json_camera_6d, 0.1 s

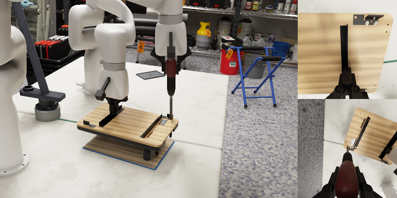R 74 -108 1038, 4 89 46, -100 1 7, 34. L -126 30 1118, -6 91 41, -92 -21 34, 1. Camera 610, 5 -91 -40
{"right": {"position": [0.074, -0.108, 1.038], "rotation": [-0.052, 0.460, -0.886, -0.998, 0.014, 0.066], "gripper": 0.034}, "left": {"position": [-0.126, 0.030, 1.118], "rotation": [-0.394, 0.356, -0.848, -0.918, -0.209, 0.338], "gripper": 0.001}}

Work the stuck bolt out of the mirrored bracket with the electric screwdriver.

{"right": {"position": [0.084, -0.107, 1.039], "rotation": [-0.055, 0.448, -0.892, -0.998, -0.034, 0.044], "gripper": 0.000}, "left": {"position": [-0.121, 0.028, 1.118], "rotation": [-0.386, 0.356, -0.851, -0.921, -0.201, 0.333], "gripper": 0.000}}
